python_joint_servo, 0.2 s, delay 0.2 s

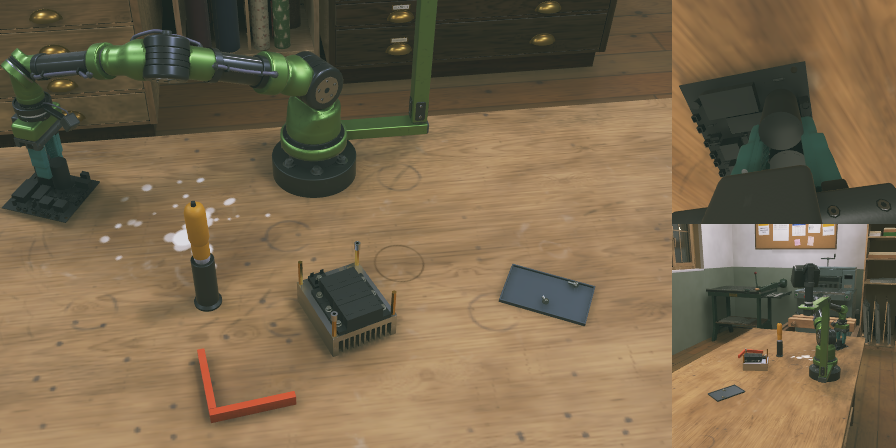R joints 59 61 -61 76 28 85 -31, -17 -518 55, -1 0 -100, -90 43 1, 34. Camera 1372 -139 1070, -74 10 -66, 13 99 0
arm.servo_j([1.030, 1.072, -1.057, 1.332, 0.495, 1.488, -0.546])
arm.gripper.move(0.034)

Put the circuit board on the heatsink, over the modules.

arm.servo_j([0.954, 0.930, -1.103, 1.360, 0.350, 1.598, -0.630])
arm.gripper.move(0.020)
